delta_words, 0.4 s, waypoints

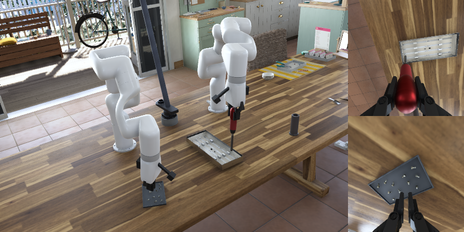R -169 851 1050, -11 99 8, -41 3 -91, 8. L 207 649 1247, -6 100 1, -37 -3 93, 35. Camera 920, -4 46 89, 100 8 0

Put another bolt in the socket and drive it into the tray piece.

R left 5 down 13 near 3 tipnear 1 cw 1 tipleft 2 open 1 L right 16 down 35 away 13 tipaway 1 ccw 8 tipright 3 close 35
